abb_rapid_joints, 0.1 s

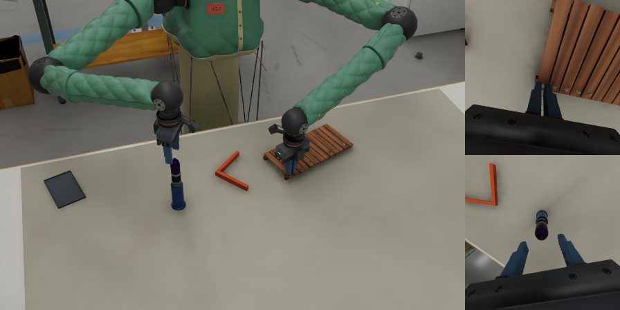R joints 73 57 -64 105 -97 103 -14, 763 -355 233, 0 0 -100, 86 -51 0, 56. L joints 93 29 -111 101 88 -70 89, 755 44 43, 0 0 -100, -30 95 0, 6. Torso joints 627. Base. Camera 1988 -552 1357, -70 22 -68, 29 96 1
T_ROB_R: MoveAbsJ [72.8,56.7,-64.0,105.4,-96.6,103.1,-13.8], vmax, fine, tool0;
T_ROB_R: g_MoveTo 55.6;
T_ROB_L: MoveAbsJ [93.2,29.3,-111.4,101.0,88.2,-69.6,89.1], vmax, fine, tool0;
T_ROB_L: g_MoveTo 6.0;
Set_torso [627.4];
Set_base [0.0,0.0,0.0];

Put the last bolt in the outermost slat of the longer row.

T_ROB_L: MoveAbsJ [93.1,29.3,-111.5,101.0,88.1,-69.5,89.2], vmax, fine, tool0;
T_ROB_L: g_MoveTo 0.0;
